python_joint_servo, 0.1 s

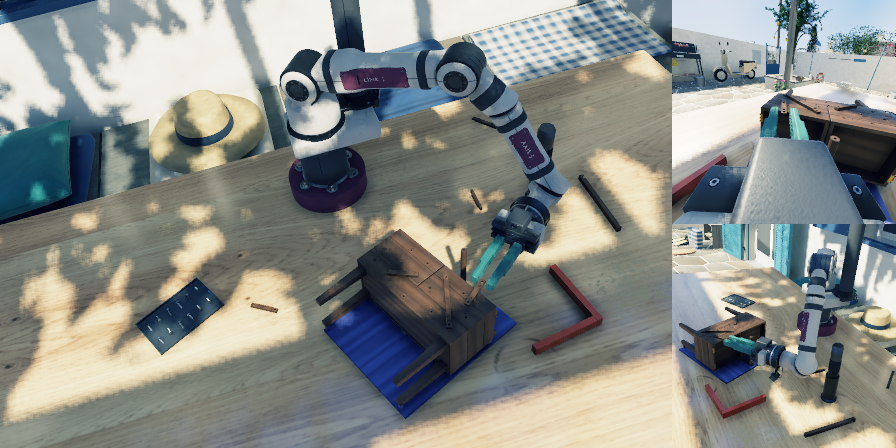R joints -53 73 77 -119 119 110, 431 180 121, 63 -78 0, -78 -63 0, 16. Camera 971 -83 947, -67 5 -74, 24 96 -14
arm.servo_j([-0.927, 1.275, 1.346, -2.069, 2.081, 1.924])
arm.gripper.move(0.016)

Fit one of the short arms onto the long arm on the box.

arm.servo_j([-0.925, 1.272, 1.361, -2.070, 2.070, 1.941])
arm.gripper.move(0.000)
